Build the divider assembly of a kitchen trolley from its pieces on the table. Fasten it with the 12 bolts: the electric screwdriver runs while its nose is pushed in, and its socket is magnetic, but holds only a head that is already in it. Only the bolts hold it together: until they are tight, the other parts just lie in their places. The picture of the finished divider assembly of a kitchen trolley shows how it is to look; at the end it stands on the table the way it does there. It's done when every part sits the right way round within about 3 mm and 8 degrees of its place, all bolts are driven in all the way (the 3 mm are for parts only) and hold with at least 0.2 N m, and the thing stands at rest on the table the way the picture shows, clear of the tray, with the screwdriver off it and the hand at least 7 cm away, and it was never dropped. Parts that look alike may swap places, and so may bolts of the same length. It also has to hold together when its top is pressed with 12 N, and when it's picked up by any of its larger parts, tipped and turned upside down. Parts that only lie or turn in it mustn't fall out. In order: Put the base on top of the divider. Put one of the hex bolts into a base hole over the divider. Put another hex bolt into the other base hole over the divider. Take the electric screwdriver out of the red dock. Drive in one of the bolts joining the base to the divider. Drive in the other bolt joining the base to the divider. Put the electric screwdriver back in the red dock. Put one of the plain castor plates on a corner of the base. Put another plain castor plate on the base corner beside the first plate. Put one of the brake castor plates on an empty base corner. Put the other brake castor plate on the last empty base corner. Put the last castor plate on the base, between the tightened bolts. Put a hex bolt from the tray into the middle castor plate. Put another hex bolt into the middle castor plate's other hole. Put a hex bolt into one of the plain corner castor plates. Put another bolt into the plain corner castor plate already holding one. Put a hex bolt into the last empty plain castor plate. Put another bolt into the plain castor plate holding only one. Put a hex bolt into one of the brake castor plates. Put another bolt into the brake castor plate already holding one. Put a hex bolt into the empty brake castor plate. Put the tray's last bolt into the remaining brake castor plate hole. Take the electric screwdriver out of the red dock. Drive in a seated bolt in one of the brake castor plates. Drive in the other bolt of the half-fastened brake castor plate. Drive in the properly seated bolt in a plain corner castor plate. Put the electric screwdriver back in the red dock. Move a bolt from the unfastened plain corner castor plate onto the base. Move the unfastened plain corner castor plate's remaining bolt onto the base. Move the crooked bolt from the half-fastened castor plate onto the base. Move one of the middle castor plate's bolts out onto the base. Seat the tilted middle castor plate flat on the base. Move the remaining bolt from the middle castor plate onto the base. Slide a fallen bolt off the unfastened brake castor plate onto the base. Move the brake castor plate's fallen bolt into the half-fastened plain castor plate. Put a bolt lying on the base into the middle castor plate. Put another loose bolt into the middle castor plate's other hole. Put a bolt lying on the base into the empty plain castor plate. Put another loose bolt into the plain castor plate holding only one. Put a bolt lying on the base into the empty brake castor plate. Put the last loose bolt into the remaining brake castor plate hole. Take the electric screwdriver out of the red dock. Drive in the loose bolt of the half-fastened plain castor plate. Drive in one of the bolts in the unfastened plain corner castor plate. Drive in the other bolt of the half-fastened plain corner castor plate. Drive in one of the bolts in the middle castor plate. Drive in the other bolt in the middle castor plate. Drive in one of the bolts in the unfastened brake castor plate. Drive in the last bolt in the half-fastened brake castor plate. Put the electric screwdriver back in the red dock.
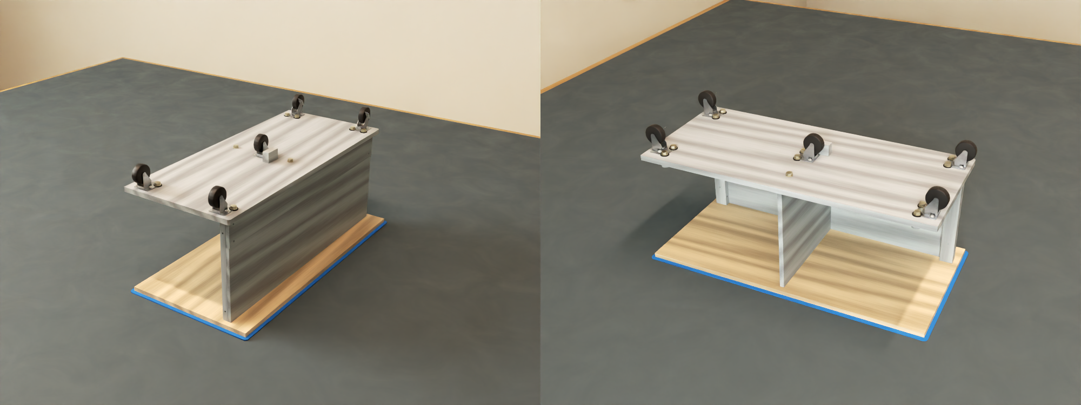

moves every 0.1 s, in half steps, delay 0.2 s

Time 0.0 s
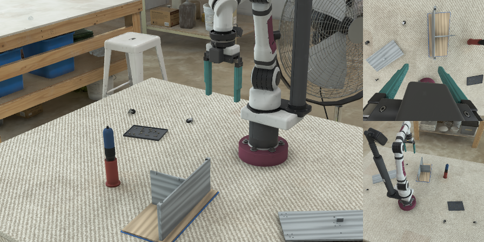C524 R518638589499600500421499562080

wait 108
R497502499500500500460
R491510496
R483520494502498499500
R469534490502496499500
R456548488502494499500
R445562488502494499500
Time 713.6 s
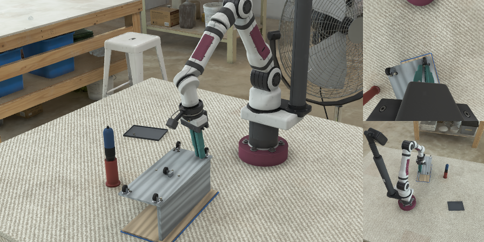C524 R504692609514598513563501422006

hold
R500498500
R497492499
R495482496
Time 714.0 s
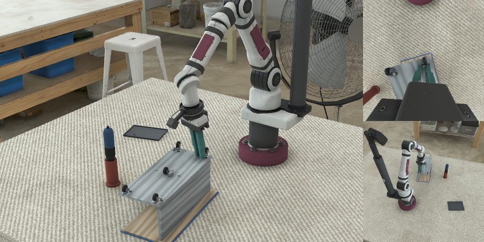C524 R504692609514598513563501422010

R491472496500498500510
R477466497496494500500
R458466499490488503500
R435476507486482508500
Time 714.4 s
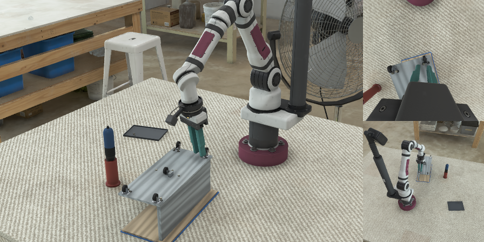C524 R503688609514598513563501422020

R416488518484474512500
R406498533486470515500
R405508548488468516500
R414514563492468514500
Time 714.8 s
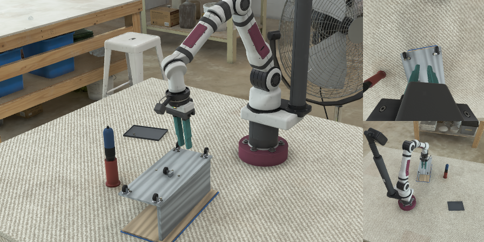C524 R490683610509600505573497431020

R424518576495470512500
R436524585499470510500
R444530590501470509500
R451530595503470505500
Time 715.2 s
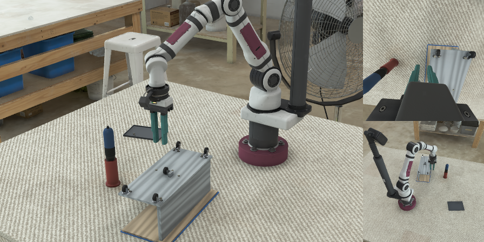C524 R472685622500600498586499450020

R457530597504470502500
R462532598504468502500
R465534599504468502500
R467534602505470501500
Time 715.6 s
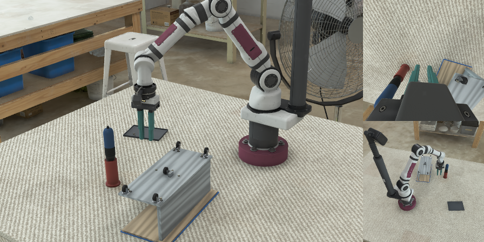C524 R461692642497600498595502470020

R469532603504470500500
R474532603504470500500
R477530604504470500500
R478532605504472500500
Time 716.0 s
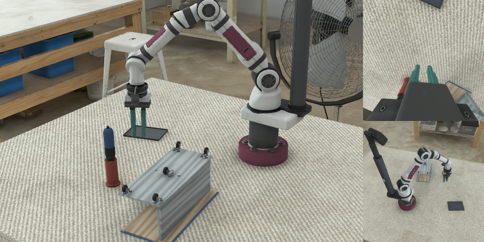C524 R453698663498600498600502492020

R480534606503472498500
R482534605503472498500
R481536603503472498500
R482538605502472499500
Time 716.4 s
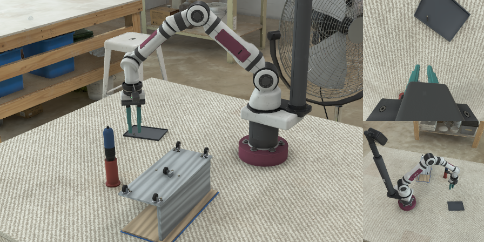C524 R448705685499600499599501514020

R484538604503472501500
R489534594503474501500
R494530582503478501500
R497522559501484502500
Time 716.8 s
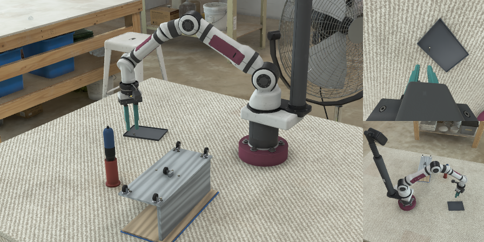C524 R443712706501600500594500534020

R500516539501490502500
R499508519
R500502507503498501500
hold
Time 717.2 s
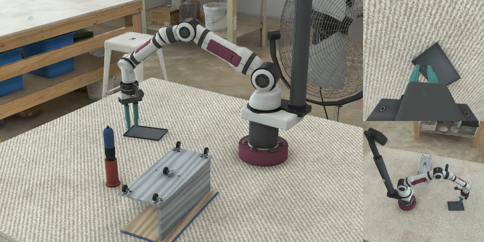C524 R442717719500600500589500545020

hold
hold
hold
hold
hold
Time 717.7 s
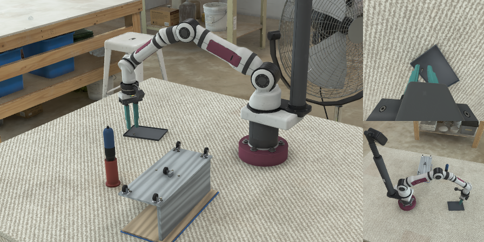C524 R442717720500600501589500546020

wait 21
R500502500
R501506497500504500500
R501512495500506500494
R502518492500506500500
R502520492500506500497
R501518495
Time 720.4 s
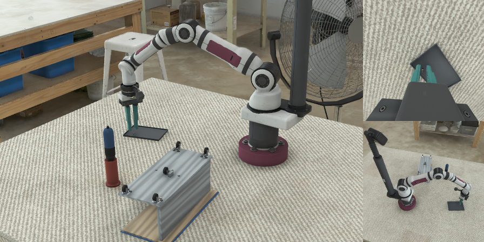C524 R442719720500600501590500544014

R501514497
R501508497
R499504498
hold
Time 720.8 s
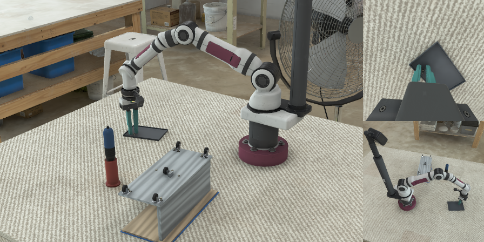C524 R443723719500600501591499541012

hold
R500500500500500500496
hold
hold
R500500500500500500497
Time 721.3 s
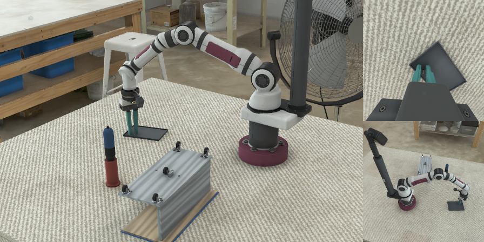C524 R443723718500600501591500541012

hold
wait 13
R500496500
R500494500
R502488499500502500500
